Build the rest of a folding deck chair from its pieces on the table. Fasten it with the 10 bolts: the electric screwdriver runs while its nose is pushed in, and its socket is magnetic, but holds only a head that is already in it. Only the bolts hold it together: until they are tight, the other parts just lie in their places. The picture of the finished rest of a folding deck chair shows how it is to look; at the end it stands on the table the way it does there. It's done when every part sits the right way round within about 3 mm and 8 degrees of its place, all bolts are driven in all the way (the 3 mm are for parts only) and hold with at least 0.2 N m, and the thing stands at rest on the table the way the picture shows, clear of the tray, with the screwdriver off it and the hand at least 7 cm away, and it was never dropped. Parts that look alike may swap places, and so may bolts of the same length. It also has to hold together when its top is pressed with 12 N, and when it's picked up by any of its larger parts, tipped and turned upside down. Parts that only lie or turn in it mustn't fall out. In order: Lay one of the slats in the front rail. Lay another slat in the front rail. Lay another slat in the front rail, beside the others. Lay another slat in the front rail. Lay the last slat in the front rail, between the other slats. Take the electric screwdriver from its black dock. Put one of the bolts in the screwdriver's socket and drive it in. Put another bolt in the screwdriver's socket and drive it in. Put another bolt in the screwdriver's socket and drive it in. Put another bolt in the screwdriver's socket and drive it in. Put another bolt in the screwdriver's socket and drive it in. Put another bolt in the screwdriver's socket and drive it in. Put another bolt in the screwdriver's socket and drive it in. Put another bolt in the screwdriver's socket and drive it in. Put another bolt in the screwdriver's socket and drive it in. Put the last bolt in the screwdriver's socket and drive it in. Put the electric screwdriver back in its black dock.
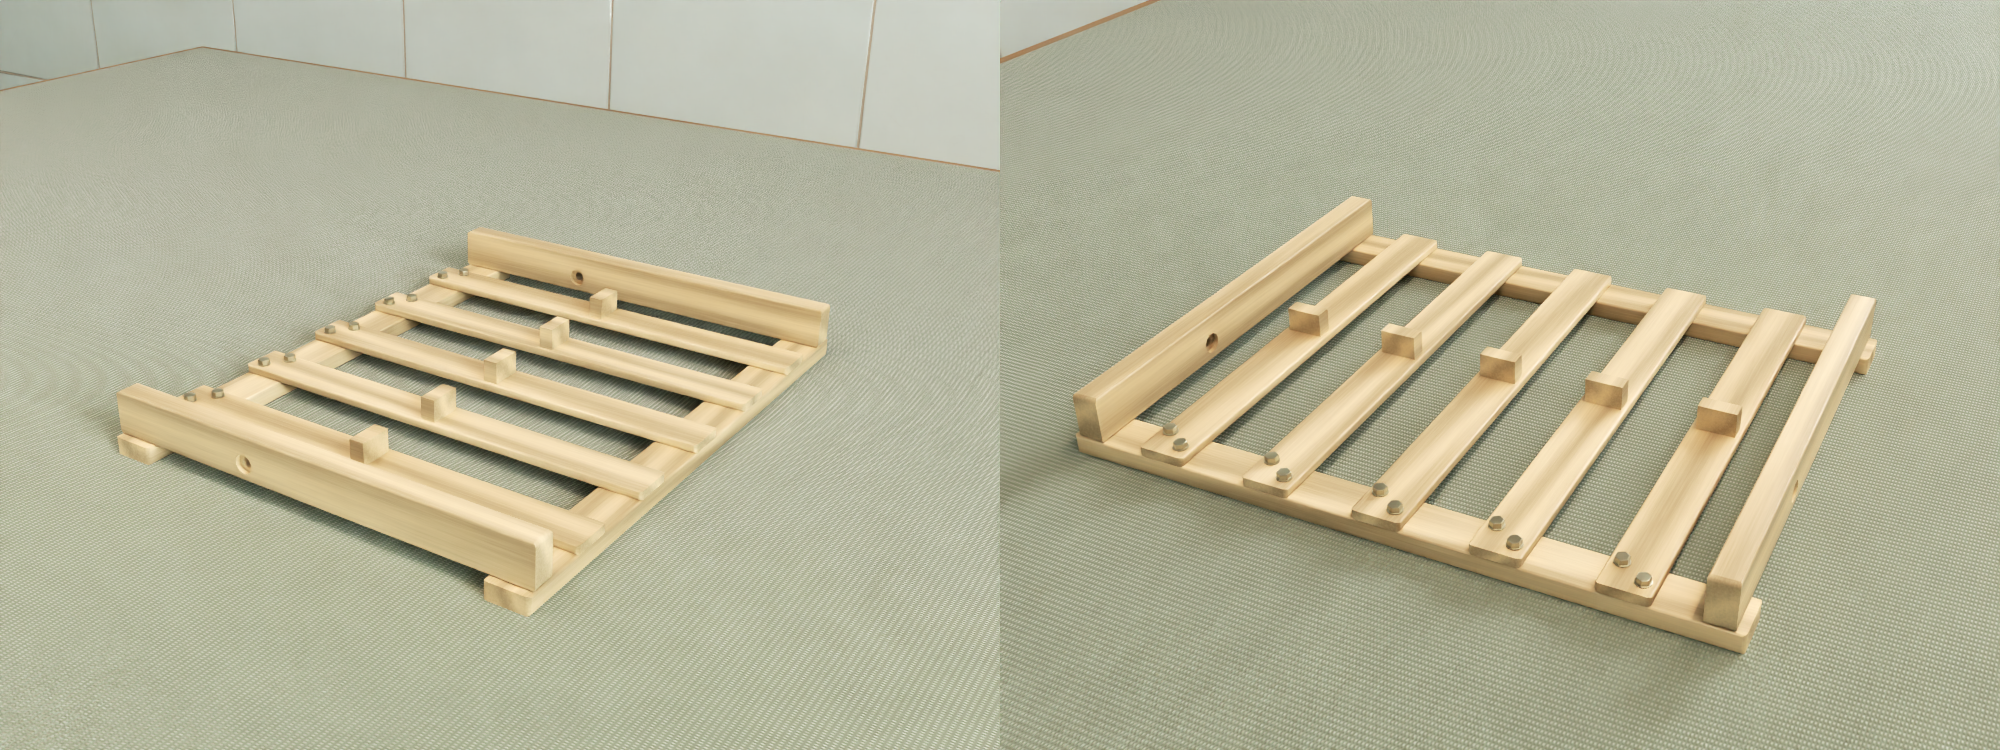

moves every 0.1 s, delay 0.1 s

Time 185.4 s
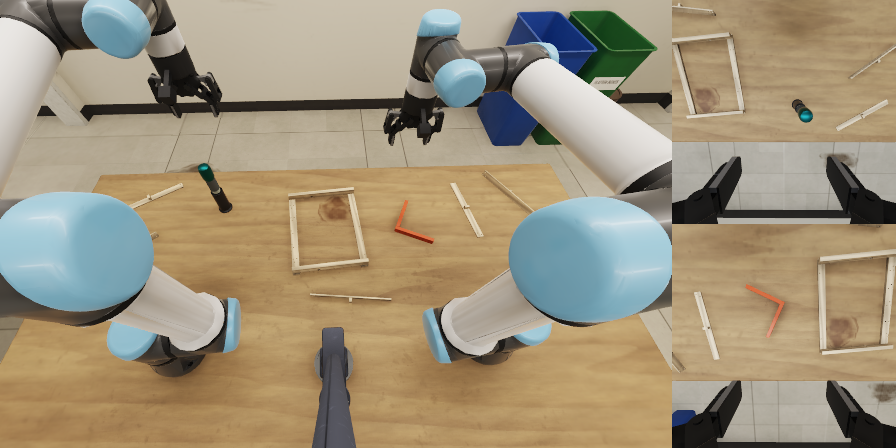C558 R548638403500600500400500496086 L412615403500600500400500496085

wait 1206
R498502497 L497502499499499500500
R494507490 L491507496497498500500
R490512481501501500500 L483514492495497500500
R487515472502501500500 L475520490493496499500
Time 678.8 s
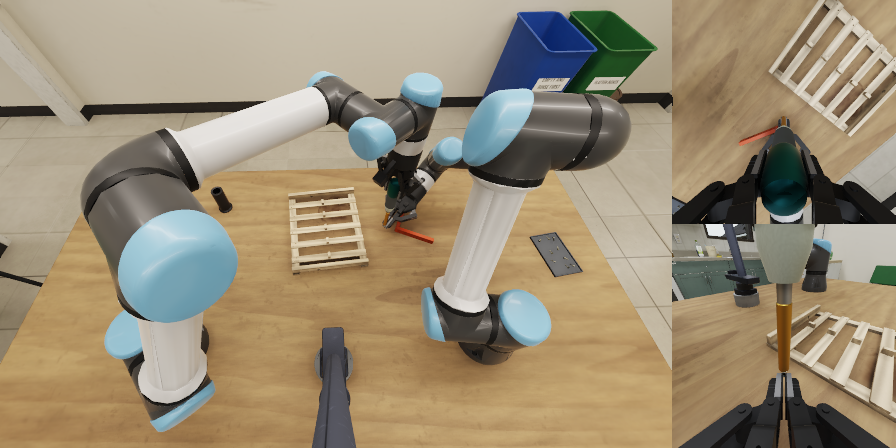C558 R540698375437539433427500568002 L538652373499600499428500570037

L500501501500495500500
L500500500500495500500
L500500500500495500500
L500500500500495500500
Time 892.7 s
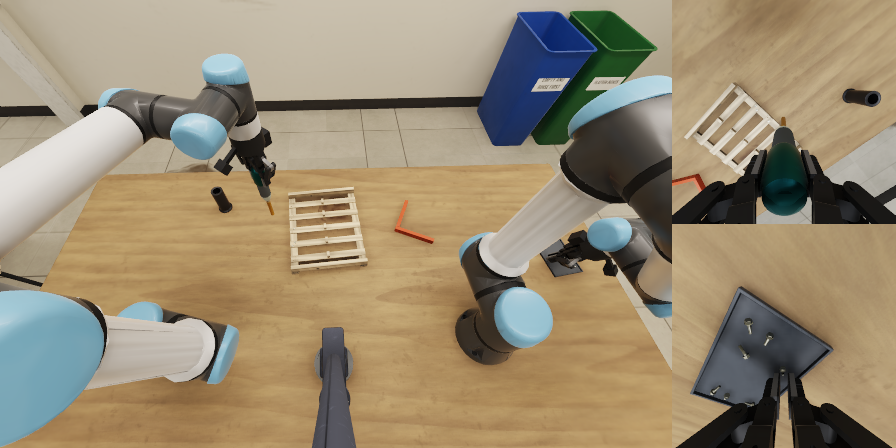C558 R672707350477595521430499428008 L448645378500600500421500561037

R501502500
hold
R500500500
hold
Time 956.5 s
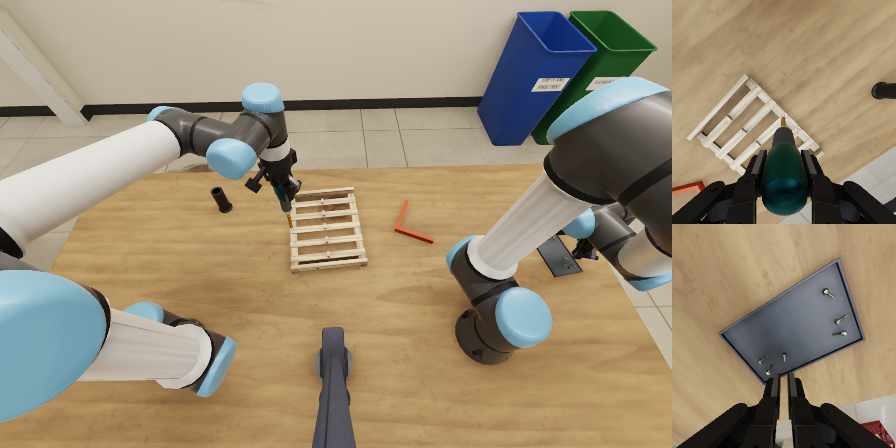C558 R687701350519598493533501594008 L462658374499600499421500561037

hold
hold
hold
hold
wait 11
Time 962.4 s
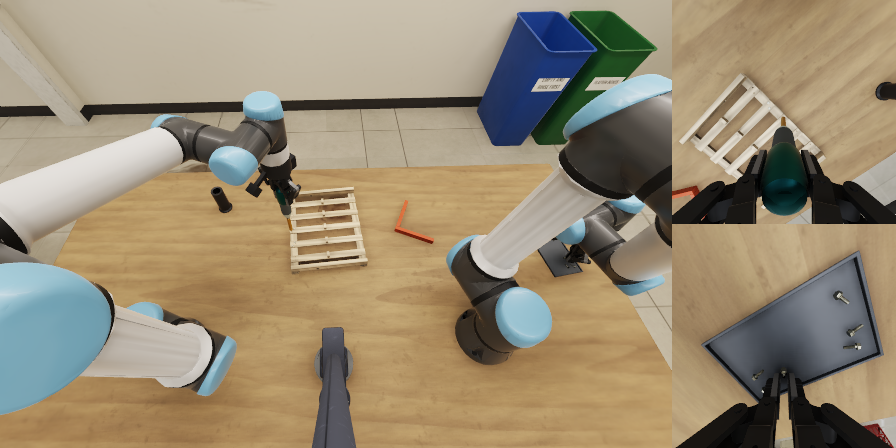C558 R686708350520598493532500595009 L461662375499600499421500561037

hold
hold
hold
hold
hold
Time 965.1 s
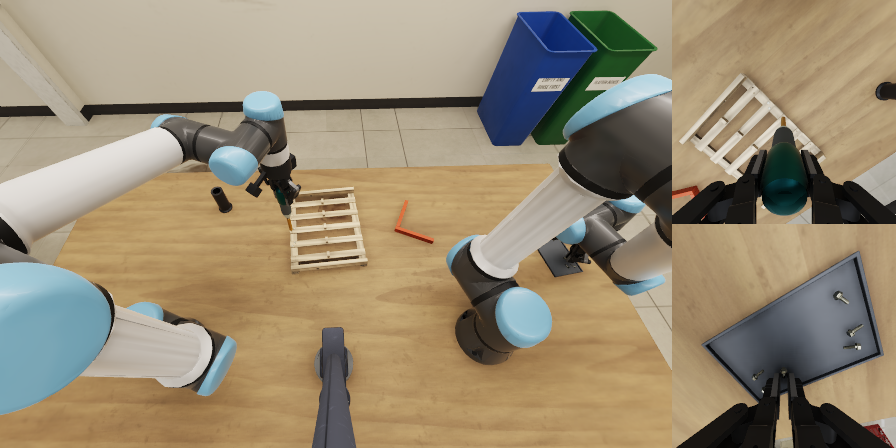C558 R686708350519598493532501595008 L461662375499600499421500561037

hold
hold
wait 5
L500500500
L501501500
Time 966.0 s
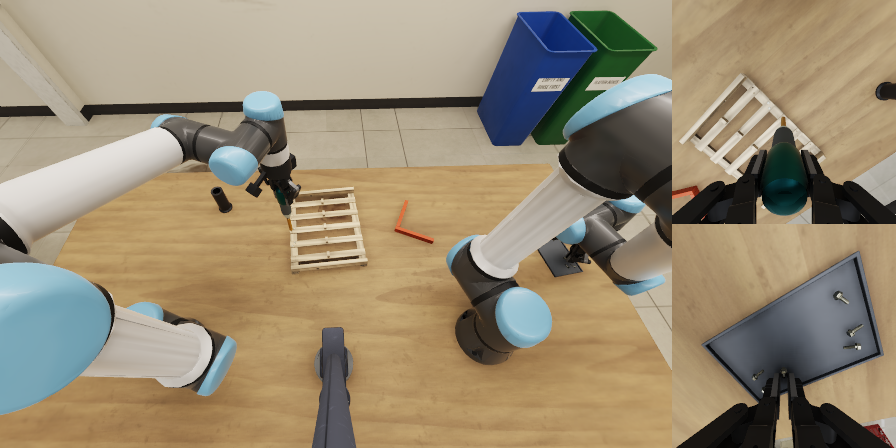C558 R686708350519598493532501595008 L461662375499600499421500561037

L501501500
L500501500
L500501500
L500502500
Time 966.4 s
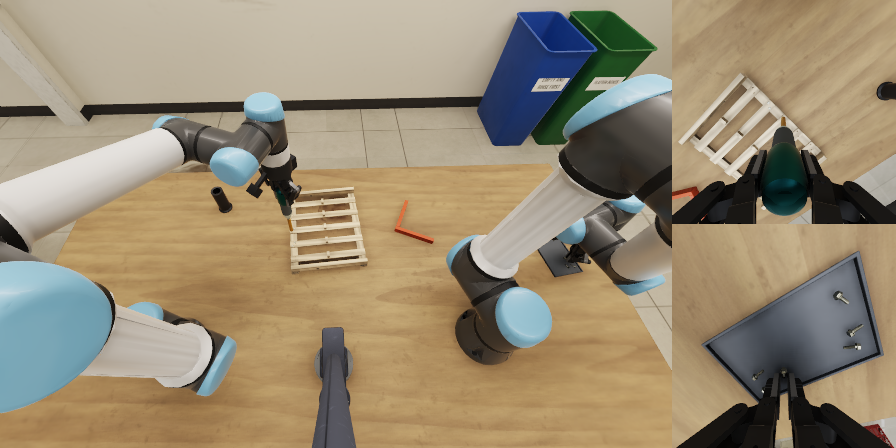C558 R686708350519598493532501595008 L461663375499600499421500561037

hold
L500501500
L500501500
L500502500
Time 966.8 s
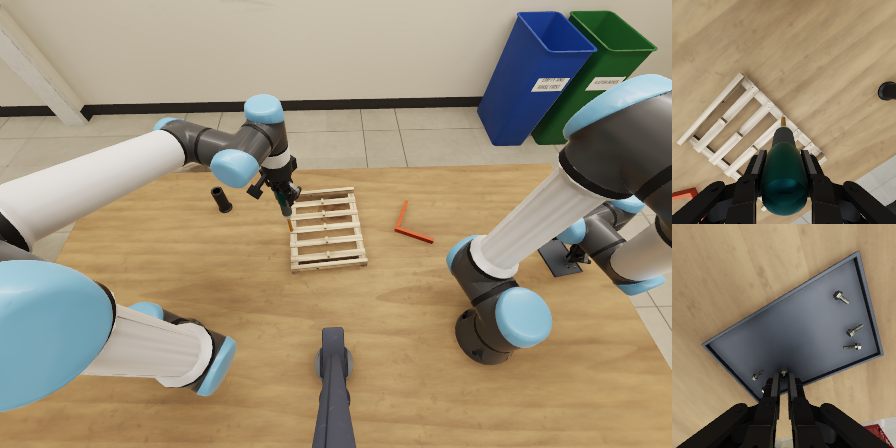C558 R686708350519598493532501595008 L461664375499600499421500561037

L500502500
L500502500
L500501500
L500502500
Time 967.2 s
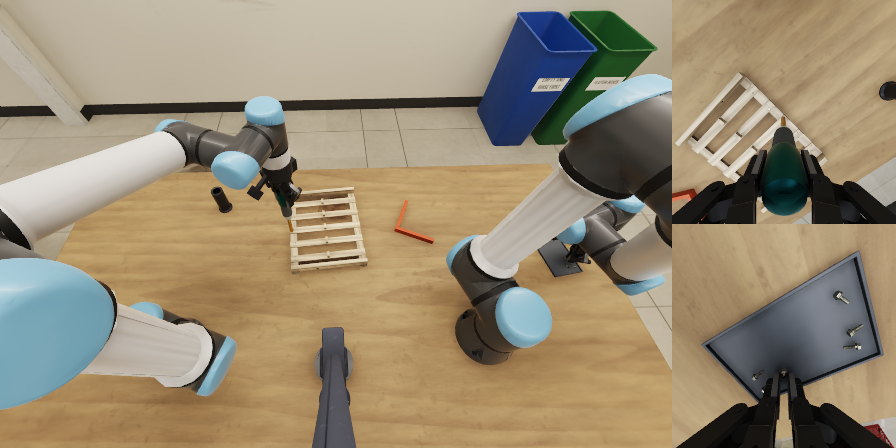C558 R686708350519598493532501595008 L461665375499600499421500561037

hold
L500501500
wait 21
L500502500
L500503500
L500504500
hold
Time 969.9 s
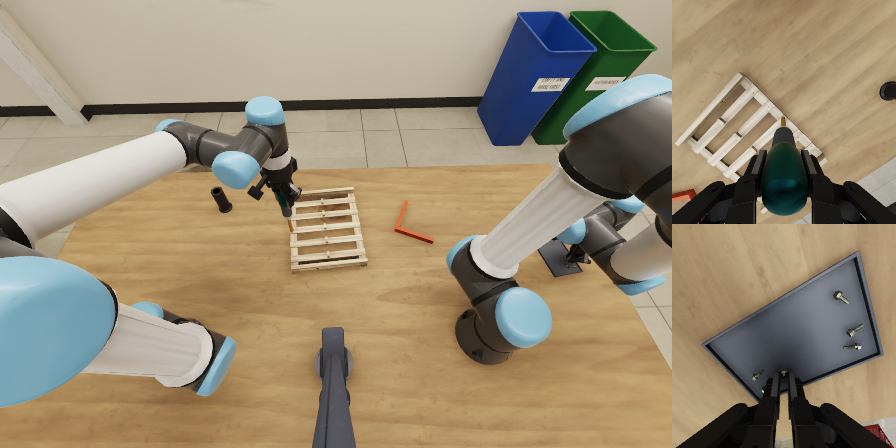C558 R686708350519598493532501595008 L461666375499600499421500561037

hold
hold
hold
hold
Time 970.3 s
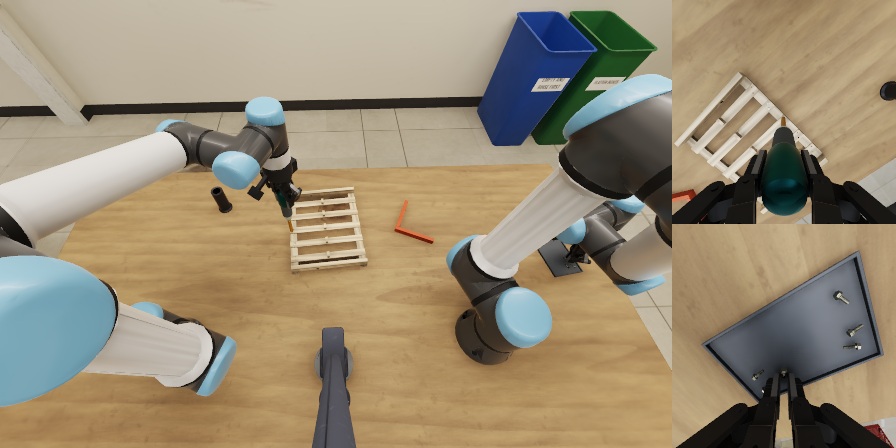C558 R686708350519598493532501595008 L461666375499600498421500561037

hold
L500504500
hold
R499500500500500500492
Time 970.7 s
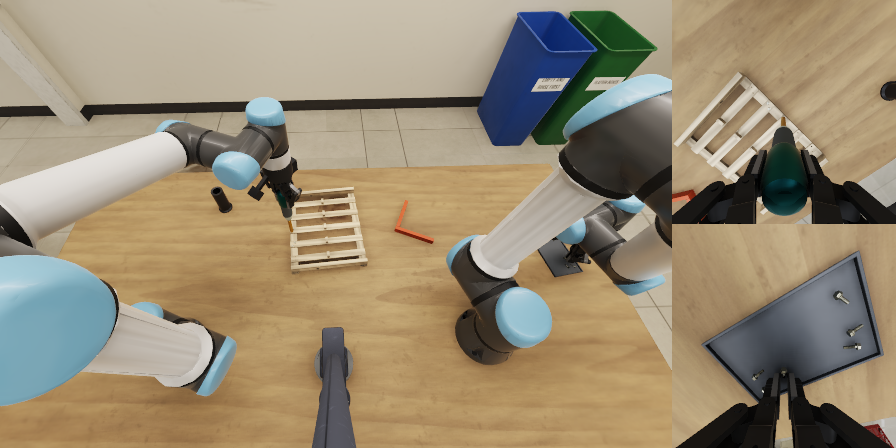C558 R686708350519598493532501595008 L461666375499600498421500561037

L500504499
hold
hold
hold
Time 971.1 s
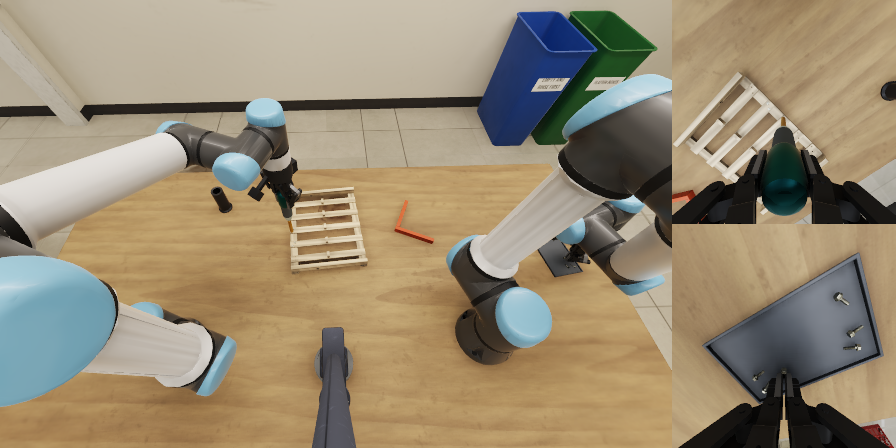C558 R686708350519598493532501595002 L461666375499600499421500561037

L500504500
hold
L500504500
hold
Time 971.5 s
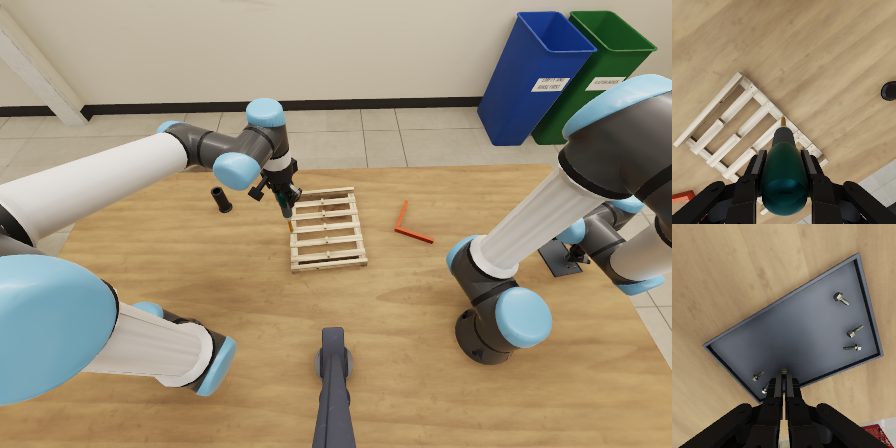C558 R686708350519598493532501595002 L461667375499600499421500561037

L500505500
hold
hold
hold
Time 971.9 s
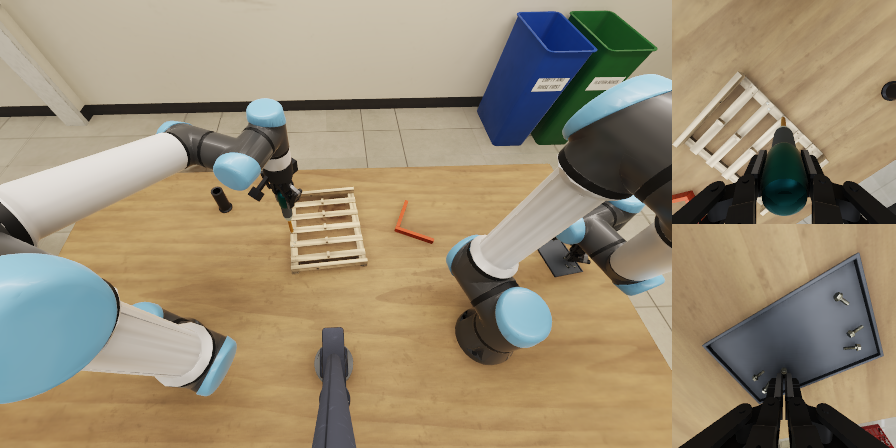C558 R686708350519598493532501595002 L461667375499600498421500561037

hold
L500504499
hold
R501495500
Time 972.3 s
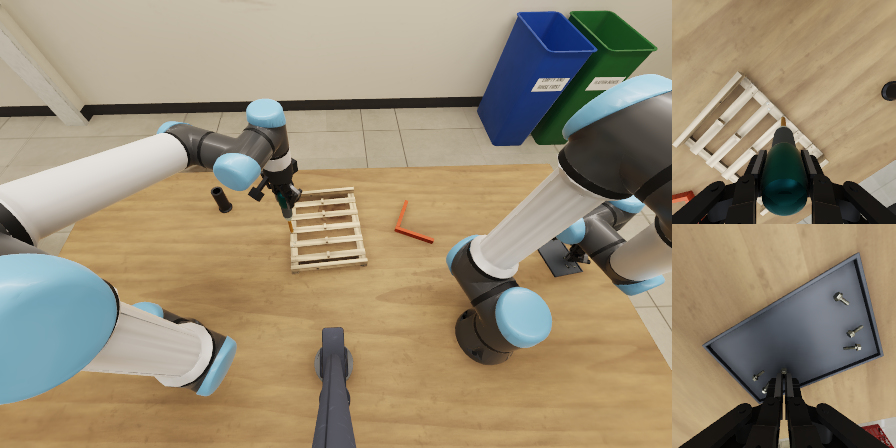C558 R686708350519598493532501595002 L461667375499600499421500561037

R501486500 L500505500
R500478500
R498473500
R487476502501497504500
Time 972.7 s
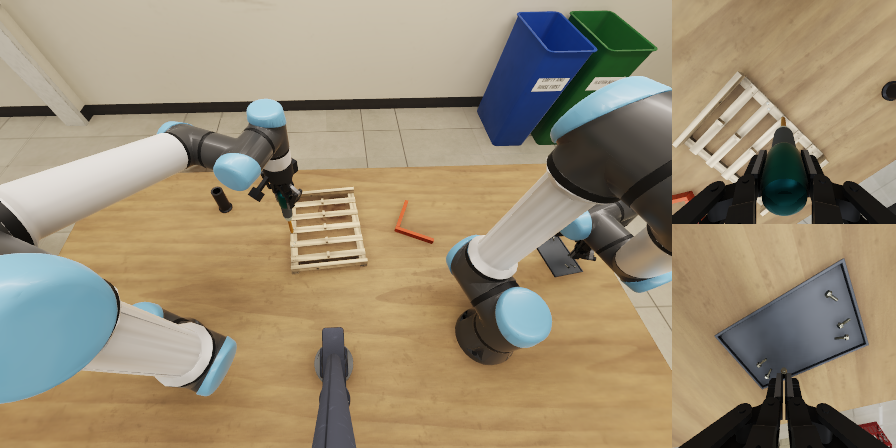C558 R686700350520598493532500595002 L461667375499600498421500561037

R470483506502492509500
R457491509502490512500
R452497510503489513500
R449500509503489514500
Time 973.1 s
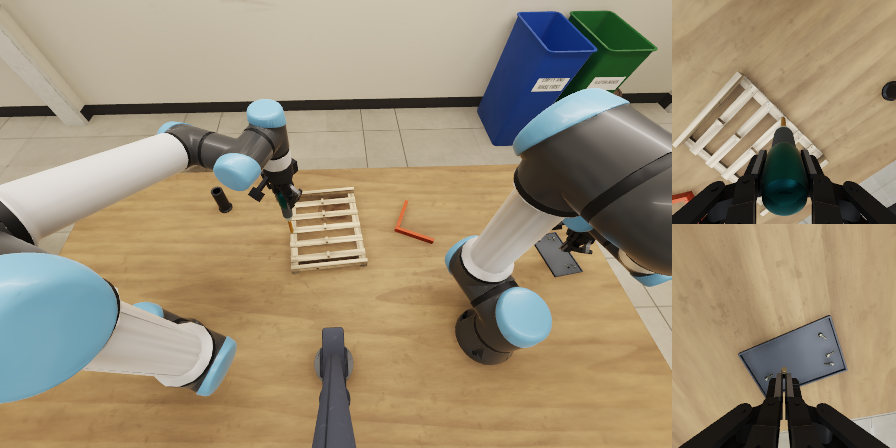C558 R672695353508600497521501598002 L461667375499600498421500561037

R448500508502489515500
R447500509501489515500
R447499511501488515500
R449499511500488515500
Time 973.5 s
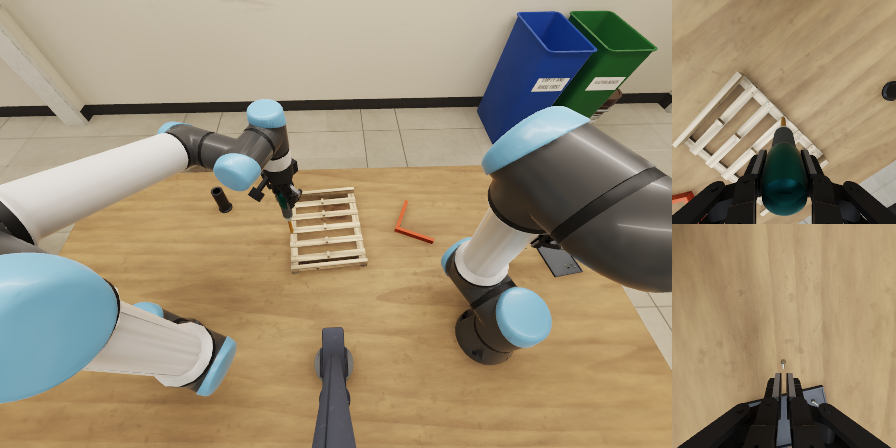C558 R650694357488599500504501600006 L461667375499600498421500561037

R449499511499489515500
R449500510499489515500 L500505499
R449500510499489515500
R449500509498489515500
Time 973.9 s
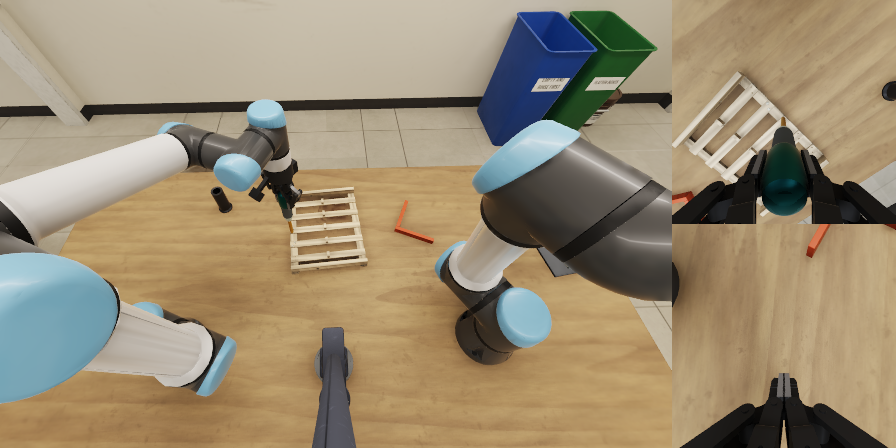C558 R628694361469595495487501599000 L462667375498600499420500561037

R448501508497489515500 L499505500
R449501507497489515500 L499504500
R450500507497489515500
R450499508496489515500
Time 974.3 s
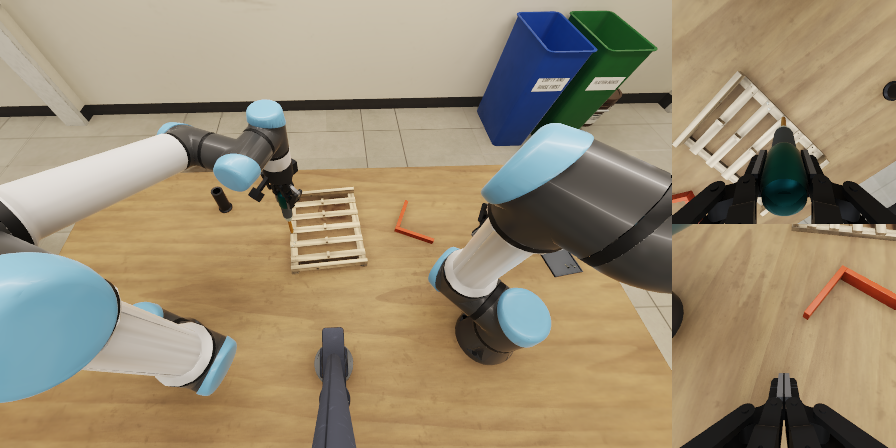C558 R606694364452586484470501595000 L461667375499600498421500561037

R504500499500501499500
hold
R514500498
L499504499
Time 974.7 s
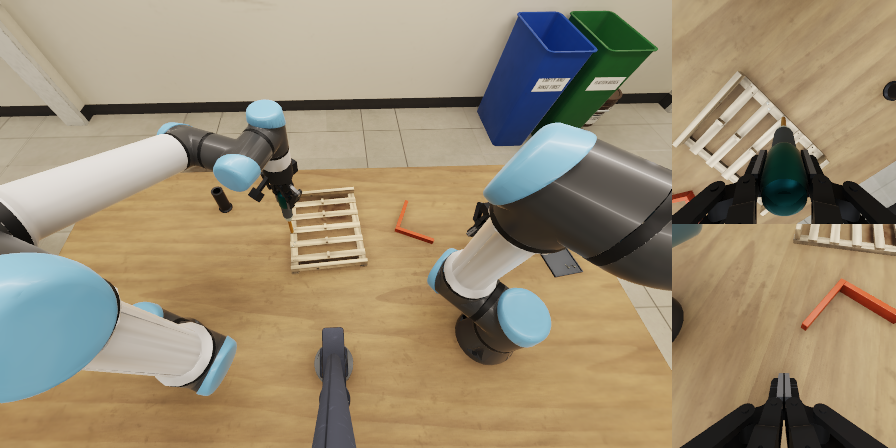C558 R605694364451586483469501595000 L461667375499600498421500561037

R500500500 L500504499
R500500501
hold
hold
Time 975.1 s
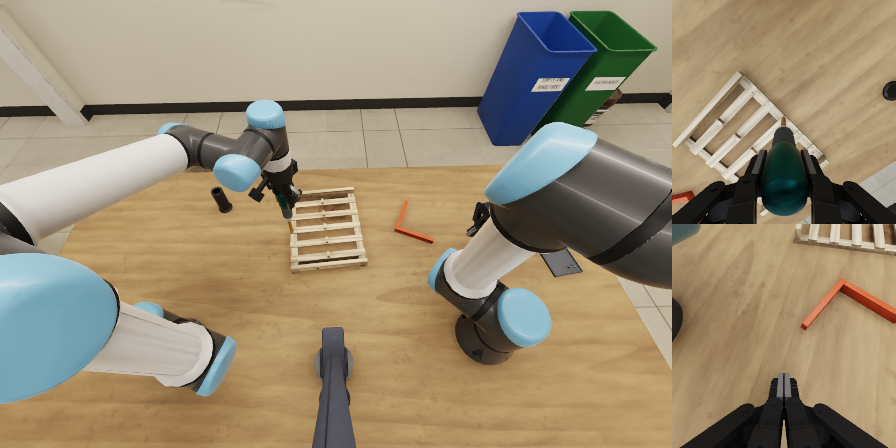C558 R605694365451586483469501595000 L461667375499600499421500561037

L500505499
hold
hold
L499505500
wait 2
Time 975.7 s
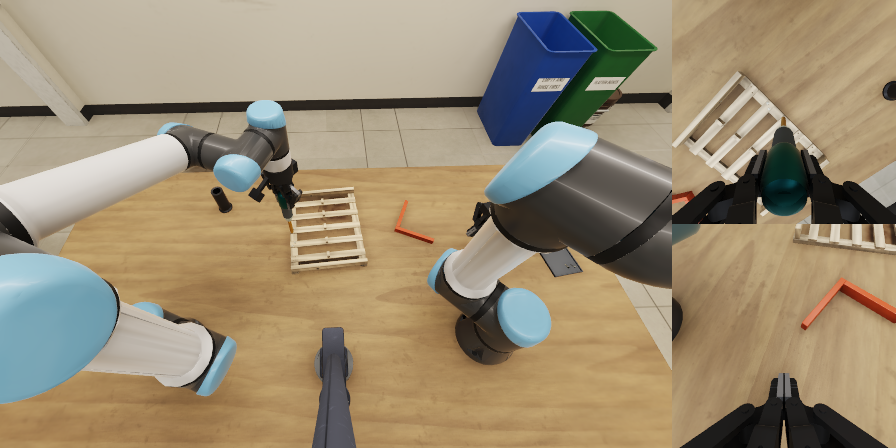C558 R605694365451586483469501595000 L461667375499600499421500561037

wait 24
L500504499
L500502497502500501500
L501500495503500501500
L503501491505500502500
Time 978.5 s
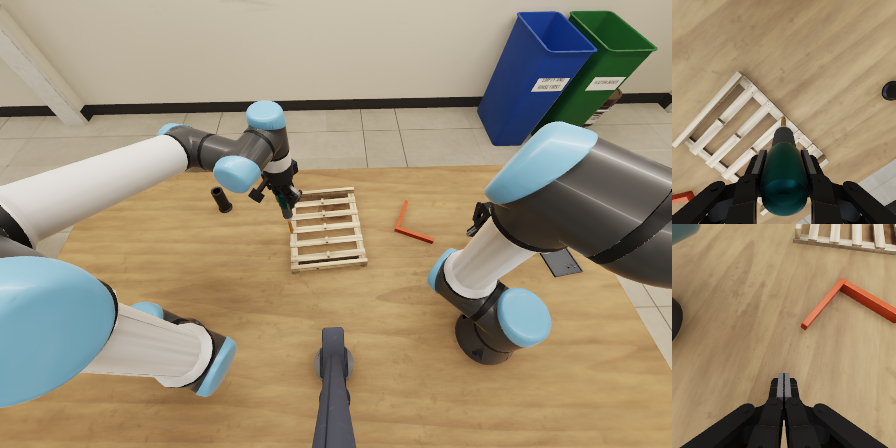C558 R605694365451586483469501595000 L462667374498600501421498561037

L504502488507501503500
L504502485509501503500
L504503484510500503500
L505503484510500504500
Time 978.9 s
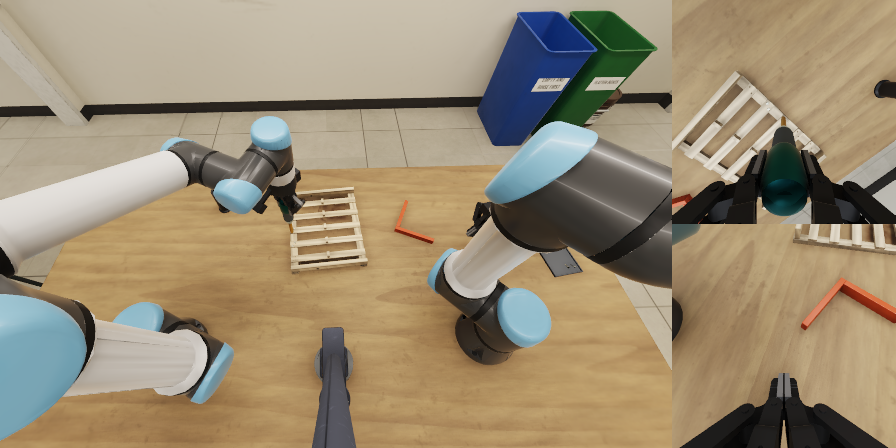C558 R605694365451586483469501595000 L463667369495599513421488561037

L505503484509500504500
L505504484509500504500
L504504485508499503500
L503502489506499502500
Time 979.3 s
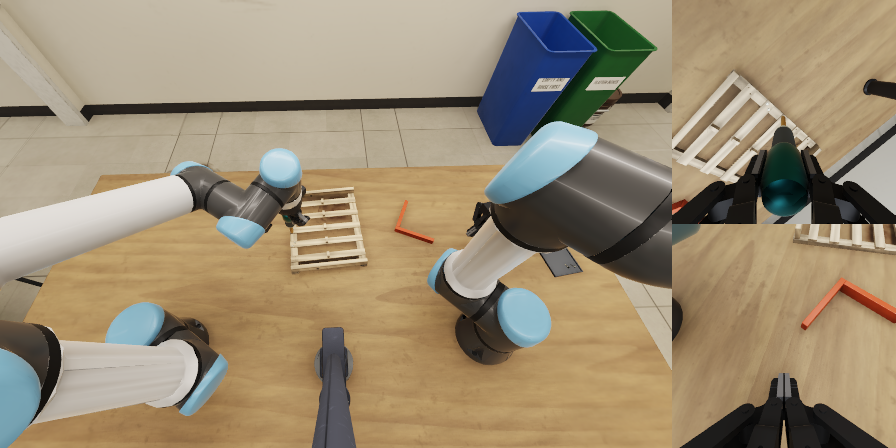C558 R605694365451586483469501595000 L466668362489595529422473557037

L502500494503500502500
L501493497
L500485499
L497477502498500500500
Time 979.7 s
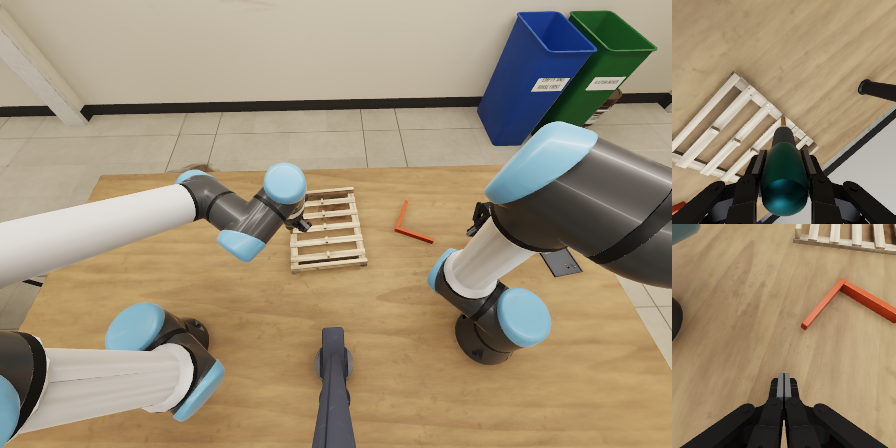C558 R605694365451586483469501595000 L466667360487593533423469556037

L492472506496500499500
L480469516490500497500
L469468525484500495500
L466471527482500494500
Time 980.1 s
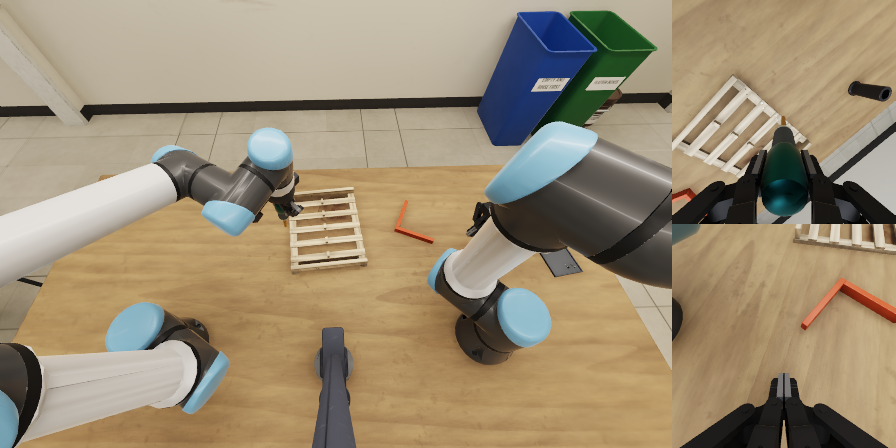C558 R605694365451586483469501595000 L460655364490597523422478559037

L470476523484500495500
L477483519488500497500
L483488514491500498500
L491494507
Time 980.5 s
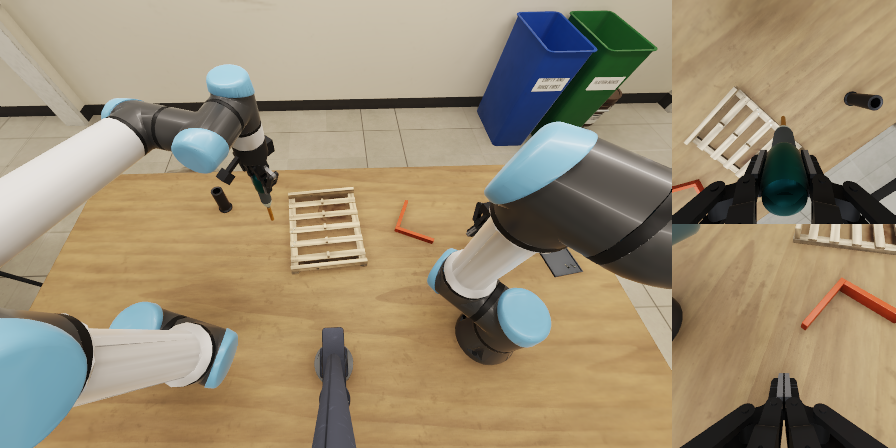C558 R605694365451586483469501595000 L449646374498600502421497562037

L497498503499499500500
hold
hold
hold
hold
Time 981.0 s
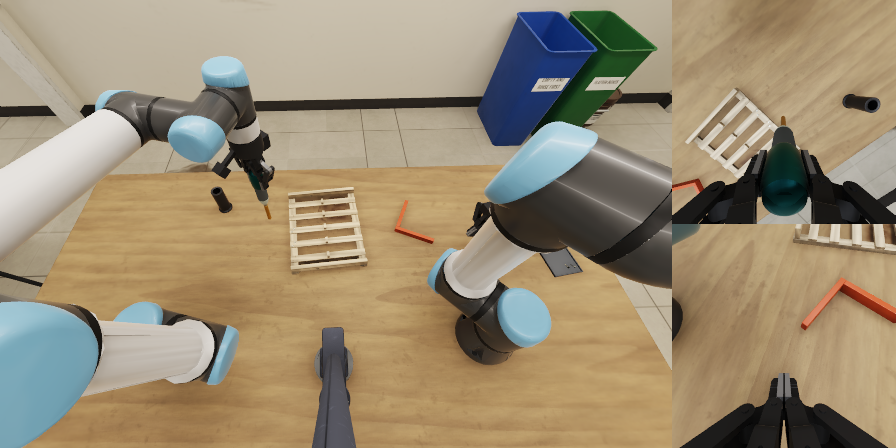C558 R605694365451586483469501595000 L447645375498600499421499561037

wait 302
R500500500500498499514
R502500499501492498512
R505500498502485497500
R508500497503476496500
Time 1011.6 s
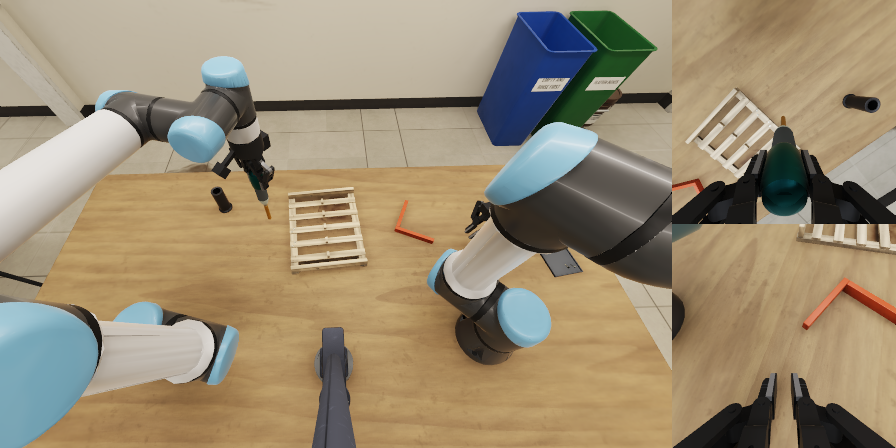C558 R605694365453586481464501593014 L447645375498600499421499561037

R511500496504470494500
R513500496505466493500
R514500497506463494500
R513500496506463495500
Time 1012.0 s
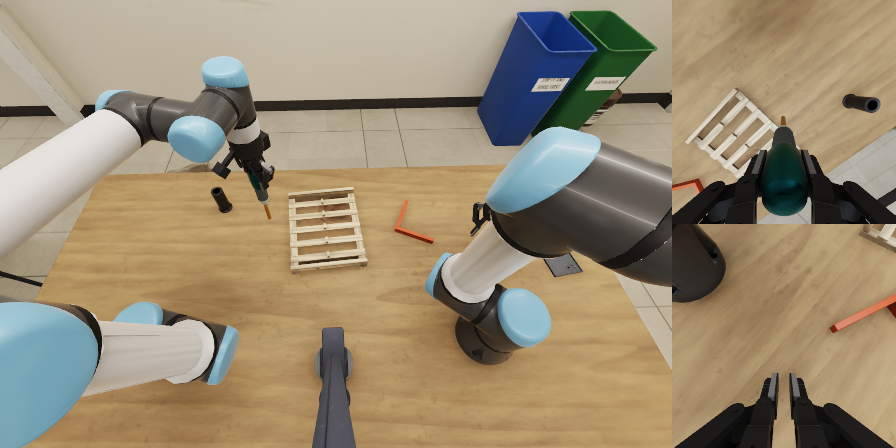C558 R610694363471591470429500570012 L447645375498600499421499561037

R513499496507463495500
R515500496508462496500
R515501497509462498500
R514501497509463500500
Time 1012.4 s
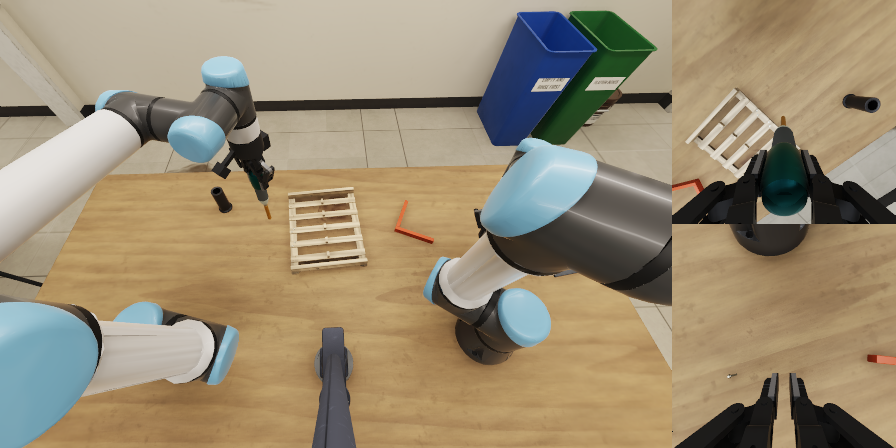C558 R616694361494595470402500520012 L447645375498600499421499561037

R515500497509462500500
R514500497508463501500
R513500497508463502500
R512500497508462504500
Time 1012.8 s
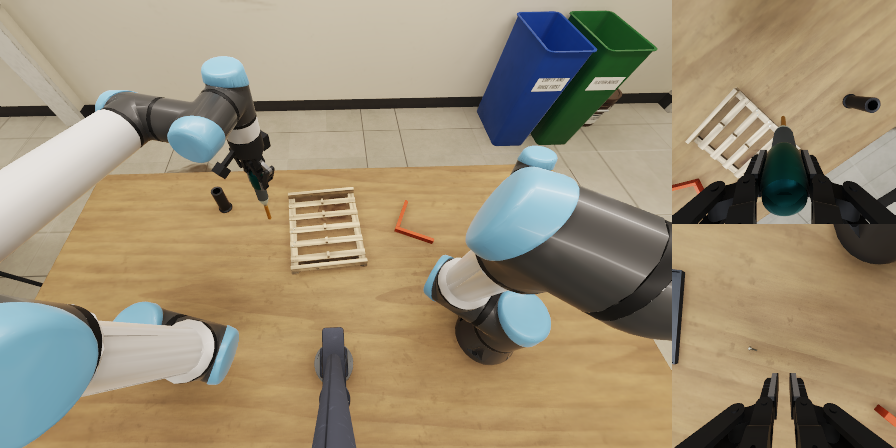C558 R622694360505598483406499465012 L447645375498600499421499561037

R512499496507462505500
R513499496506462506500
R513500497505462507500
R512501497504464507500
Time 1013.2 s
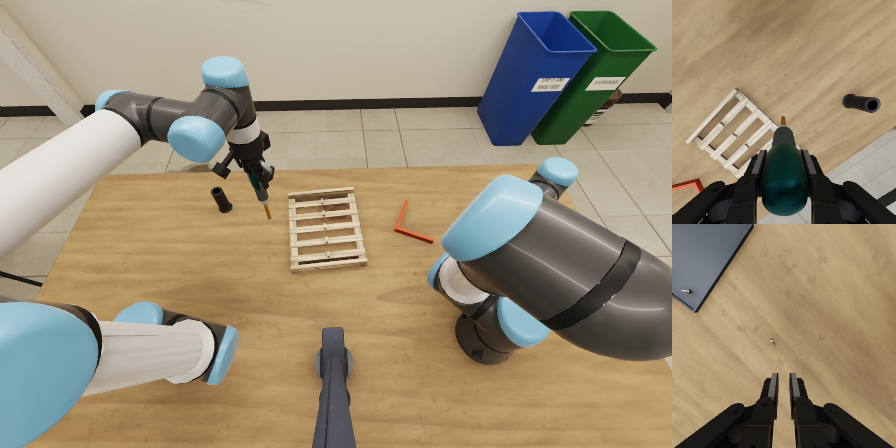C558 R628694359503600497441499420012 L447645375498600499421499561037

R511503497503467507500
R509511498501473506500
R505519498500481504500
R503519499500489502500
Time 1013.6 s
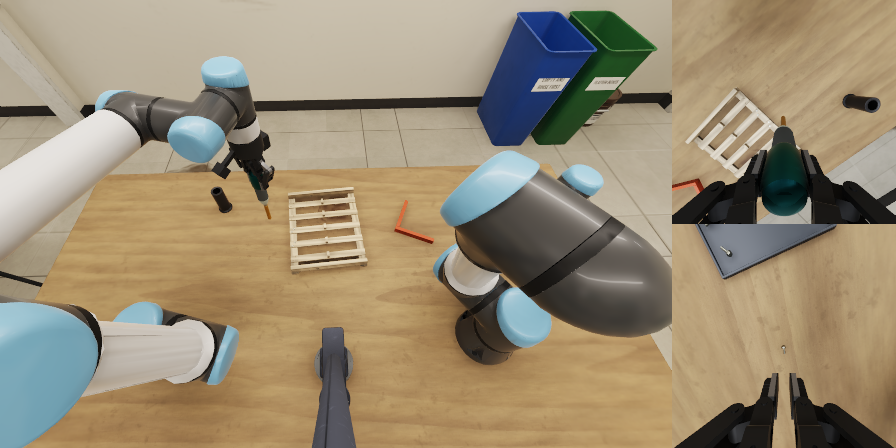C558 R633696358492600500485499401012 L447645375498600499421499561037

R501514500
R500507500
hold
hold
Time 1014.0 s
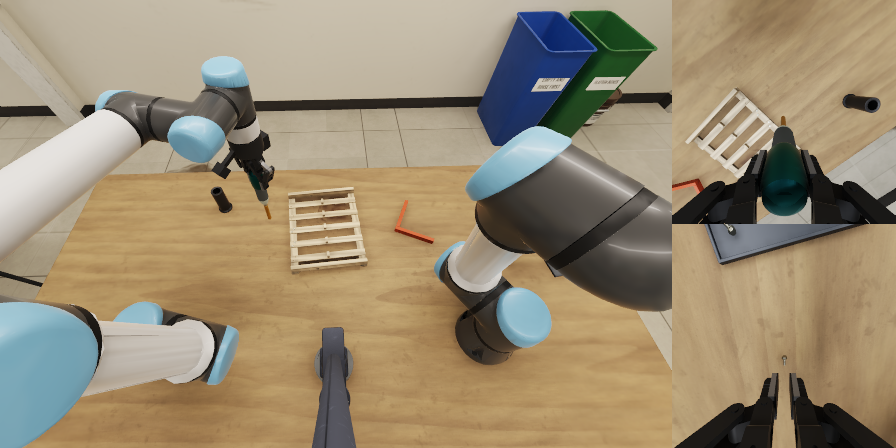C558 R633703357490600499495499400012 L447645375498600499421499561037

hold
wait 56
R500502500
R500504499
R500505499
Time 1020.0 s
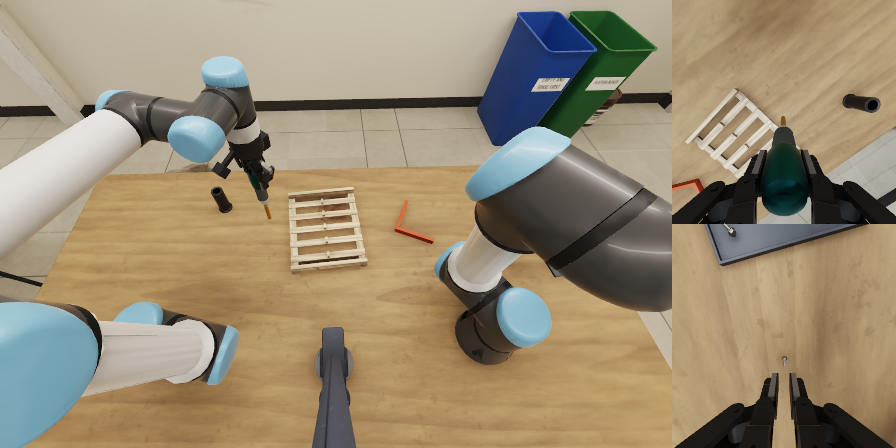C558 R633703357491600499495499400012 L447645375498600499421499561037

R500505499
R500506499
R500506499
R500505500
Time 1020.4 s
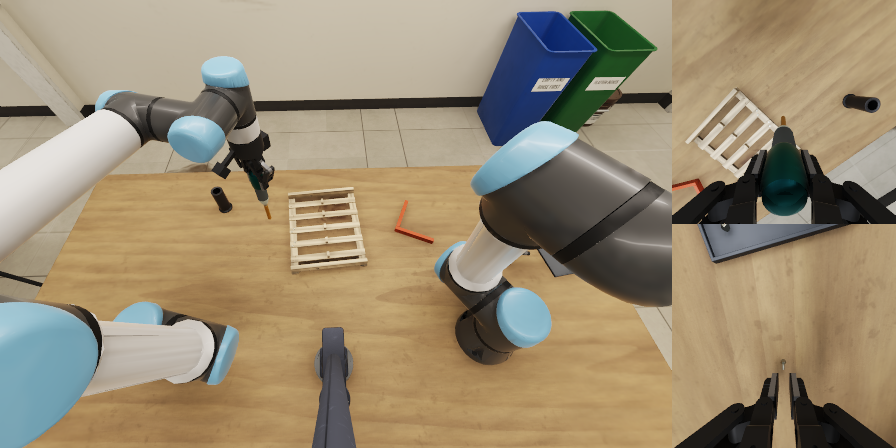C558 R633705357491600499495499400012 L447645375498600499421499561037

R500504501
R500504501
R501504501501501500500
R501503500
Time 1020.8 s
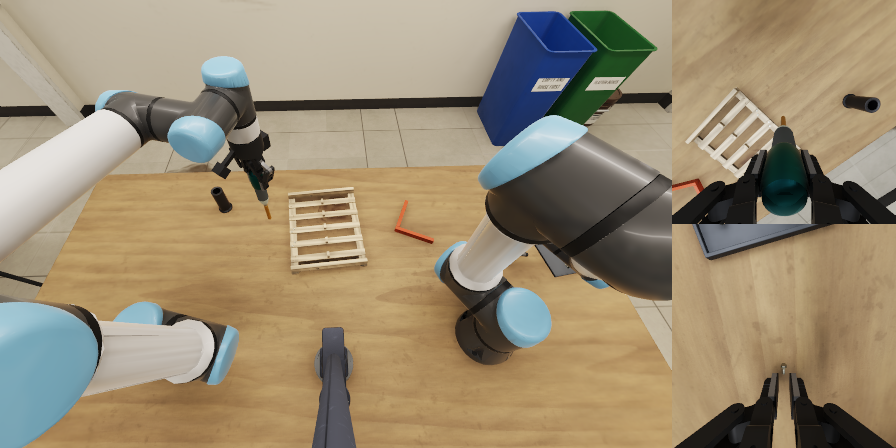C558 R633707357491600499495499400012 L447645375498600499421499561037

R500502499500500500500
R500501500
R500501500
R500501500
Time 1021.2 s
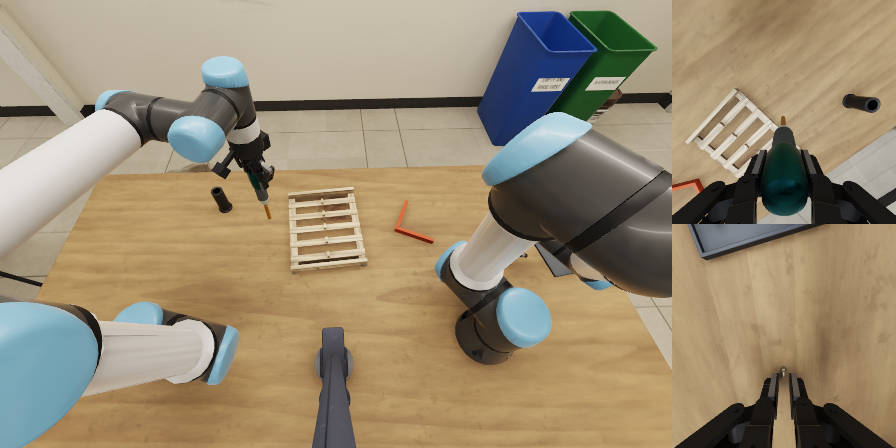C558 R633708357491600500494499400012 L447645375498600499421499561037

R499502500
R499502500
R499502500
R500502500
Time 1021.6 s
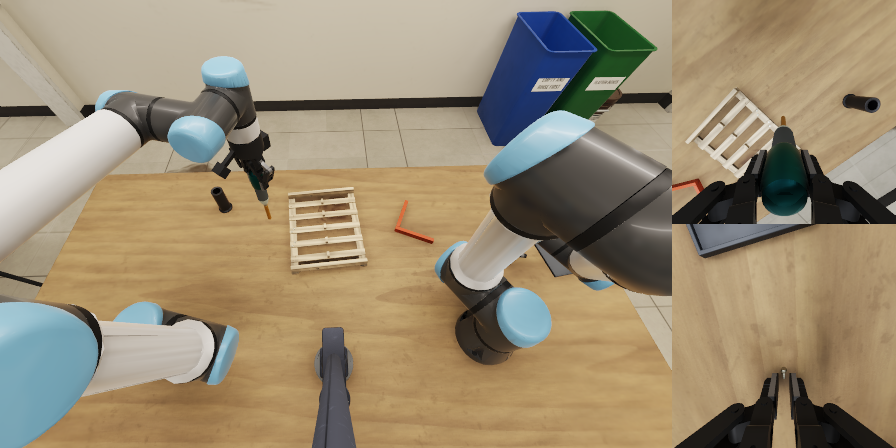C558 R633709357491600500494499400012 L447645375498600499421499561037

R500500500
hold
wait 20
R500500500500500500488
hold
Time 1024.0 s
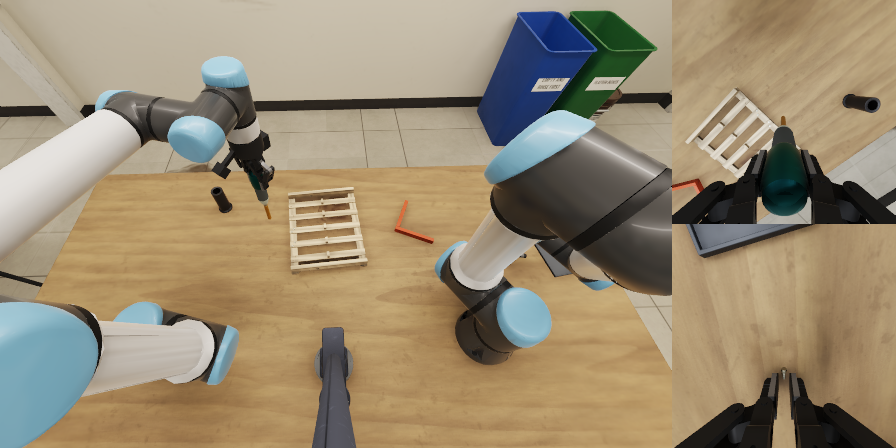C558 R633709357491600500494499400012 L447645375498600499421499561037

hold
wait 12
R500497500
R500489500
R500480500
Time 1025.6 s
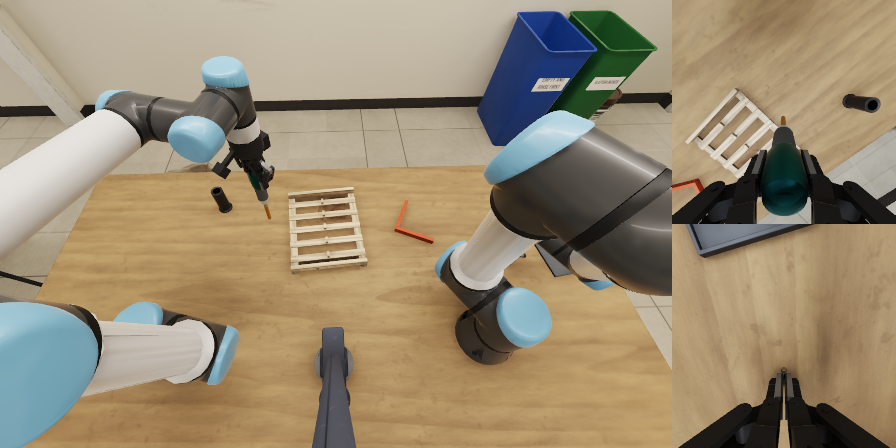C558 R633708357491600500494499400002 L447645375498600499421499561037

R499472499
R493471501499505497500
R479477505498516491500
R467485509496525485500
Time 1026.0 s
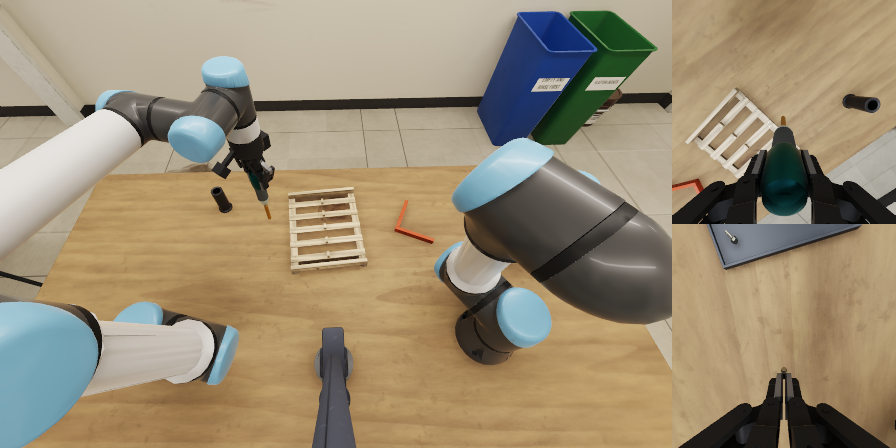C558 R632698357493600500491499400002 L447645375498600499421499561037

R460493511495528483500
R458498512493530484500
R457500511491532484500
R458501508489531485500
